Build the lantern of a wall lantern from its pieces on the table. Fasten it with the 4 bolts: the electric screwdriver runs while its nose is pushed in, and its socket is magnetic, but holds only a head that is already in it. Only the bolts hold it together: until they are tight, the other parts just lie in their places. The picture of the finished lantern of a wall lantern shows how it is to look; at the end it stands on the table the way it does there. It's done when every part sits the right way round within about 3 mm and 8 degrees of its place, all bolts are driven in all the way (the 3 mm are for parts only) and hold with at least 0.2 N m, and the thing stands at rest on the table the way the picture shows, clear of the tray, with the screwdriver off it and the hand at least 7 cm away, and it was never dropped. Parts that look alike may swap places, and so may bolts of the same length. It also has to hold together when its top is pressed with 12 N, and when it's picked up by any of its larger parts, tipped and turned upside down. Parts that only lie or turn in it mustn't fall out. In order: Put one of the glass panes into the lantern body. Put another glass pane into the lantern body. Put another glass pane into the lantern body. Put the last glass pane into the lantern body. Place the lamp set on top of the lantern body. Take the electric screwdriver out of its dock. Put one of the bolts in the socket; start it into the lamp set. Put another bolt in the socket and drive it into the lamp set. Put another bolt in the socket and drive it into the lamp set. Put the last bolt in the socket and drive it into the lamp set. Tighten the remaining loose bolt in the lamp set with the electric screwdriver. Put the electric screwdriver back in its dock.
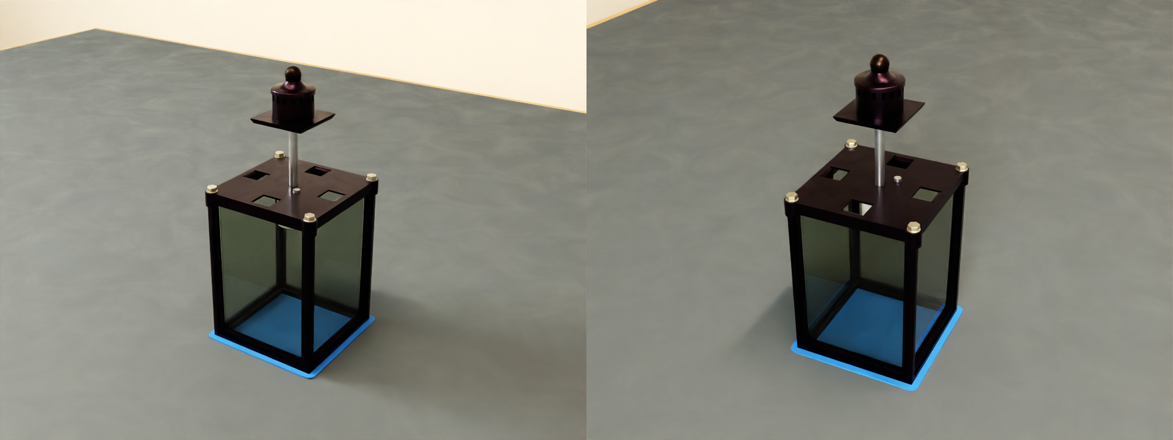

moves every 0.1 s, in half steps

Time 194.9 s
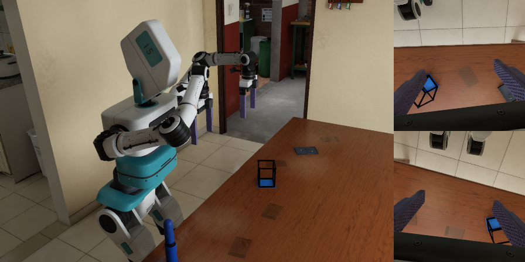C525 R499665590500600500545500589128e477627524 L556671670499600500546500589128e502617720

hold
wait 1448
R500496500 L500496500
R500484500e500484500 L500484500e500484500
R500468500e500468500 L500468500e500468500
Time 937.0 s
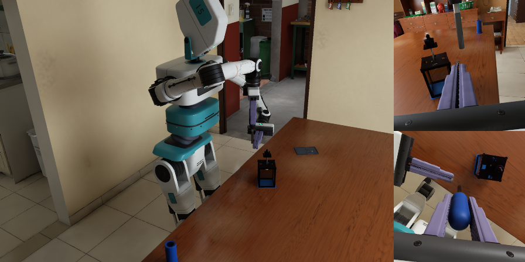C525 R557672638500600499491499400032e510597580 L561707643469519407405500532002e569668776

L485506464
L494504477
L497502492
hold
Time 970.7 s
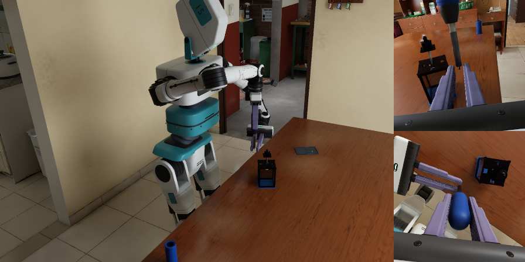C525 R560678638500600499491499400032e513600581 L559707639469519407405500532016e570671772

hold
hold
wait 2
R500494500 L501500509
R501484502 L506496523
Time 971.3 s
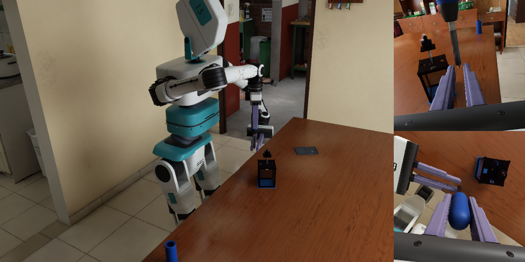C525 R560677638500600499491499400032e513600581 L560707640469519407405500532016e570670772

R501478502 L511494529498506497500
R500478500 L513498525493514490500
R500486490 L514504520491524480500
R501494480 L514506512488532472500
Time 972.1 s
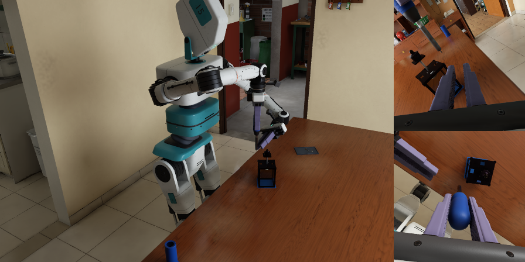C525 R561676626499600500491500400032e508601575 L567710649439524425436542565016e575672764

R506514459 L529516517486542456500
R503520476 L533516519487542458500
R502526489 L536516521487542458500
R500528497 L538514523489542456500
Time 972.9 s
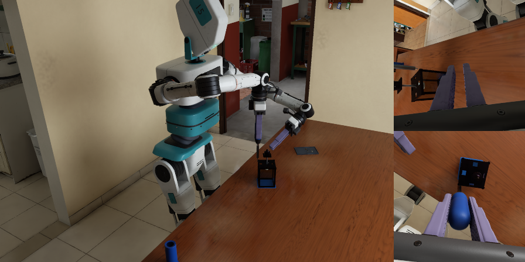C525 R561683621499600500491500400032e507605572 L585717659427558465523570567016e588668743

L551514528489548464500
L554516528489548464500e524468461
L555514530488550465500
L556514532488550465500
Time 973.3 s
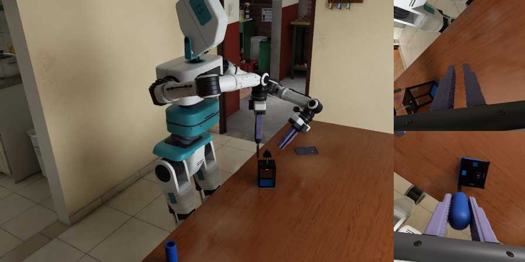C525 R561683622499600500491500400032e507605572 L597720666435574485563564544016e593662734

L558514530489550466500
L564512529489550466500
L565512527488550465500
L568512528488550465500
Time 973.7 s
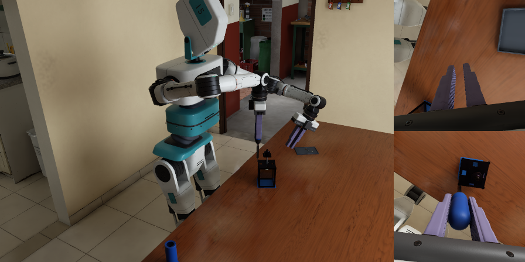C525 R561683622499600500491500400032e507605572 L611723672453588499588547509016e595658731

L572512530489550464500
L573510527488548462500
L572510526488546462500
L569510525490542461500
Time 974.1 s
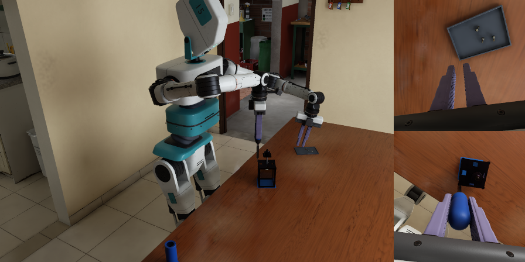C525 R561683622499600500491500400032e507605572 L627725678481598503594519473016e596654736

L558514520492536464495
L547518516493528473500
L533522509495518482500
L515530504499508491500
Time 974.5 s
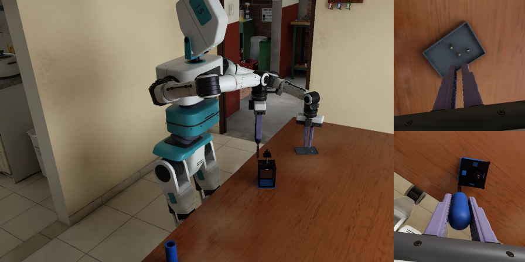C525 R561683622499600500491500400032e507605572 L636729681500600501589501455011e595654743

L503526500
L500512500
hold
hold
hold
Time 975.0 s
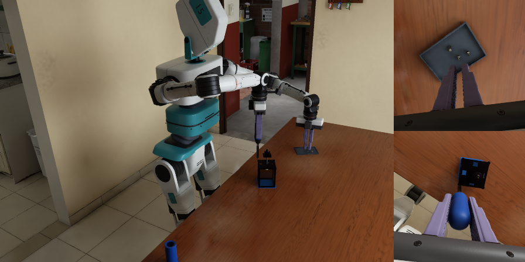C525 R561683622499600500491500400032e507605572 L636732681500600501589501455011e595655742

hold
hold
hold
hold
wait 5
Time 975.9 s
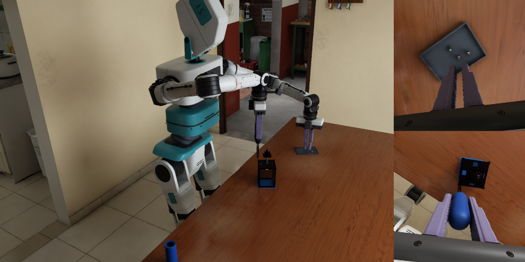C525 R561683622499600500491500400032e507605572 L636732681500600501589501455011e595655742

hold
hold
hold
hold
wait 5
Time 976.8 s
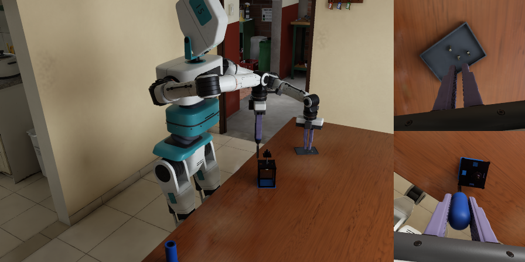C525 R561683622499600500491500400032e507605572 L636732681500600501589501455011e595655742

hold
hold
hold
hold
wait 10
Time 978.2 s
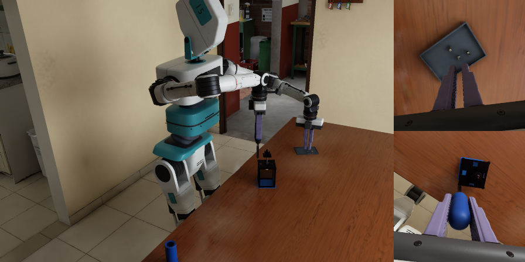C525 R561683622499600500491500400032e507605572 L636732681500600501589501455011e595655742

hold
hold
hold
hold
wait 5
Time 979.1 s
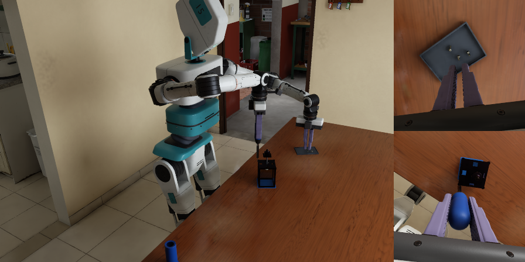C525 R561683622499600500491500400032e507605572 L636732681500600501589501455011e595655742

hold
hold
hold
hold
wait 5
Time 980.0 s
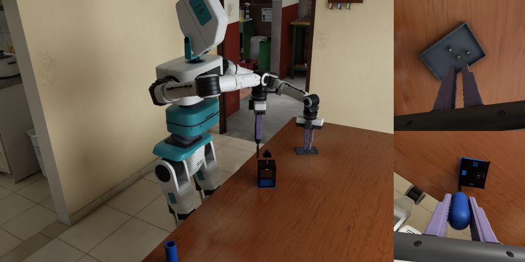C525 R561683622499600500491500400032e507605572 L636732681500600501589501455011e595655742

hold
hold
hold
hold
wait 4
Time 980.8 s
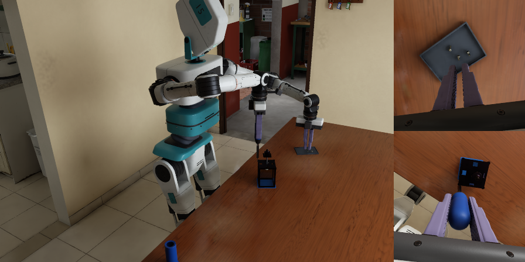C525 R561683622499600500491500400032e507605572 L636732681500600501589501455011e595655742

hold
hold
hold
hold
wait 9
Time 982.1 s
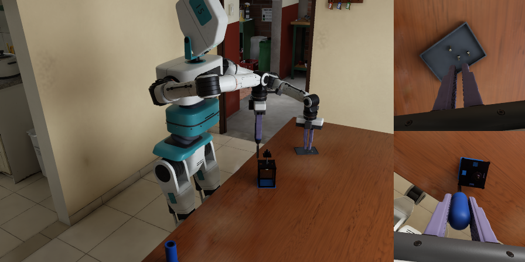C525 R561683622499600500491500400032e507605572 L636732681500600501589501455011e595655742

hold
hold
hold
hold
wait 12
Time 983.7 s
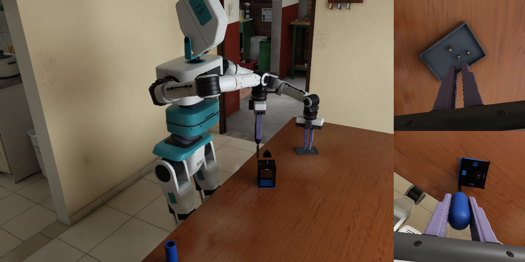C525 R561683622499600500491500400032e507605572 L636732681500600501589501455011e595655742

hold
hold
hold
hold
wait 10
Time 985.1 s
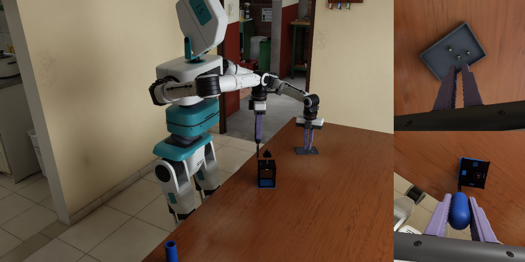C525 R561683622499600500491500400032e507605572 L636732681500600501589501455011e595655742

hold
hold
hold
hold
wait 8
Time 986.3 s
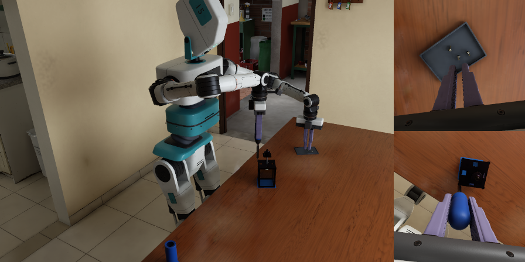C525 R561683622499600500491500400032e507605572 L636732681500600501589501455011e595655742

hold
hold
hold
hold
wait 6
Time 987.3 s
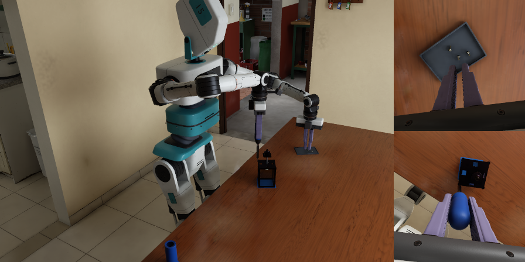C525 R561683622499600500491500400032e507605572 L636732681500600501589501455011e595655742

hold
hold
hold
hold
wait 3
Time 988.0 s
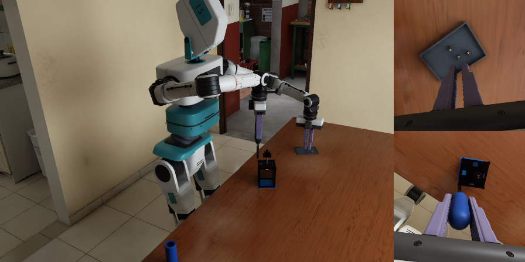C525 R561683622499600500491500400032e507605572 L636732681500600501589501455011e595655742

hold
hold
hold
hold
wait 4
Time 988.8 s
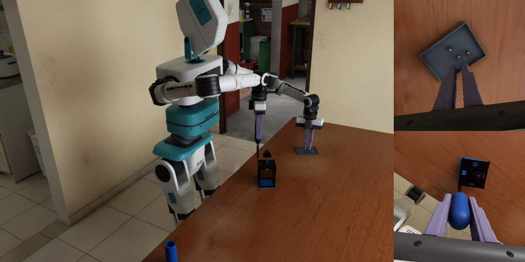C525 R561683622499600500491500400032e507605572 L636732681500600501589501455011e595655742

hold
hold
hold
hold
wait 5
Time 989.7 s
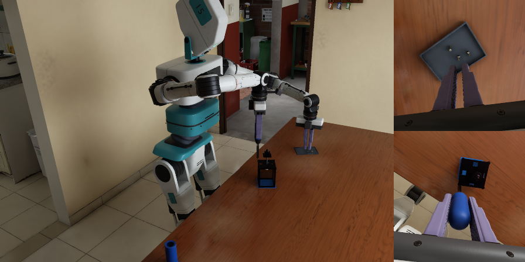C525 R561683622499600500491500400032e507605572 L636732681500600501589501455011e595655742

hold
hold
hold
hold
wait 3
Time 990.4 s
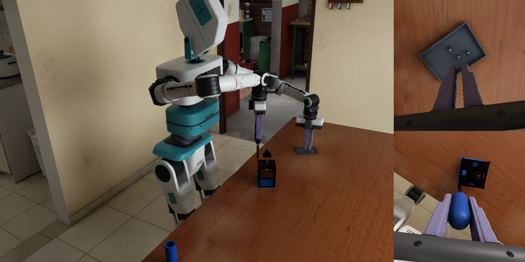C525 R561683622499600500491500400032e507605572 L636732681500600501589501455011e595655742

hold
hold
hold
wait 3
R503500500
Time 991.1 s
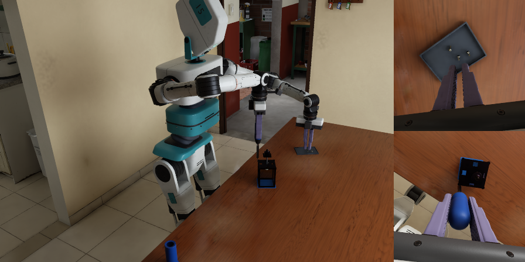C525 R561683622499600500491500400032e507605572 L636732681500600501589501455011e595655742

R507500500
R506502501
R503504500
R502504499
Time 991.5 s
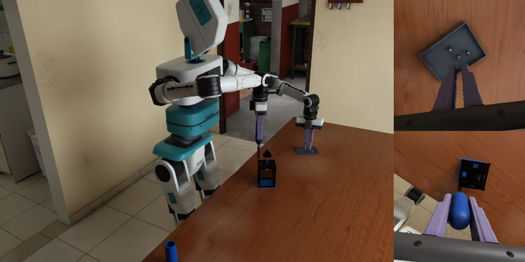C525 R562684622499600500491500400032e507606572 L636732681500600501589501455011e595655742

R502504499
R500504500
hold
hold
hold
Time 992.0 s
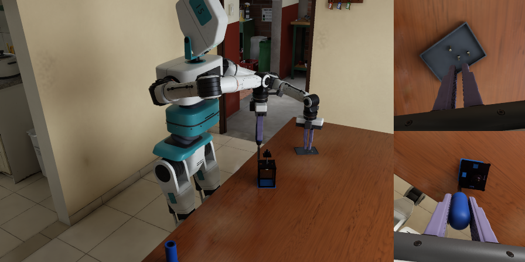C525 R562684622499600500491500400032e508606572 L636732681500600501589501455011e595655742

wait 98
L501502502
L503510508499502498500
L506514513499504498500
L506514513
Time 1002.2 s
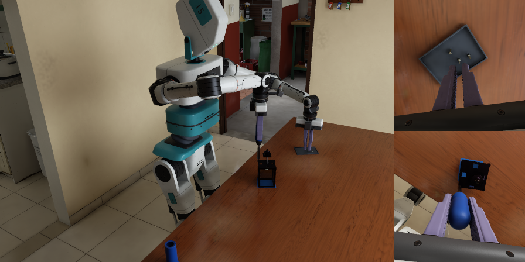C525 R562684622499600500491500400032e508606572 L637733682500600501589500453011e594656743

L505512507
L504512502
L503514500
L501514502e500498497
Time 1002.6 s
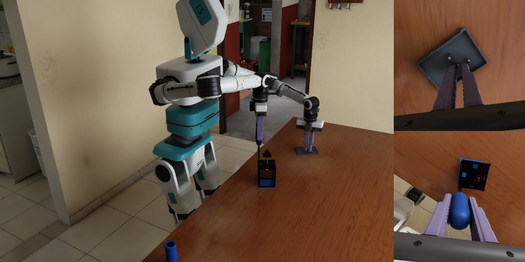C525 R562684622499600500491500400032e508606572 L638736683500600501588500453011e594657743

L498512501
hold
hold
L500500500500502500496
